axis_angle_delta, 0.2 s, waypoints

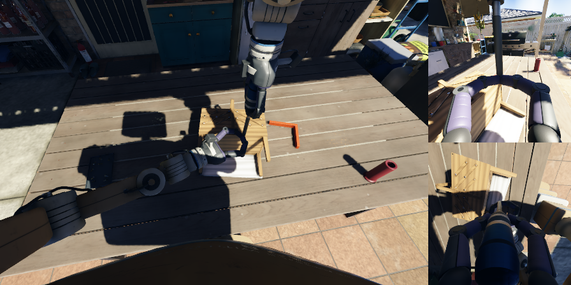R 431 -96 342, 0 0 -100, -98 -18 0, 23, tips 0 -21 145, 0 18 145. L 432 -95 220, 50 -87 -1, -87 -50 0, 0, tips 0 7 130, 0 -6 131. Base. Head 0 55. Camera 90 0 674, 57 0 -82, 0 -100 0

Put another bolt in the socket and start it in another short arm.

right position: -0.2 -0.1 0.1; rotation: 0.00 -0.01 -1.00 28.1; gripper: 0.8; thumb: 0.0 2.1 -0.9; index: 0.0 -3.0 -1.5
left position: 0.0 0.0 0.0; thumb: 0.0 -0.6 -0.4; index: 0.0 1.0 -0.6
base: 0.0 0.0 -0.1
head: -0.3 -0.6
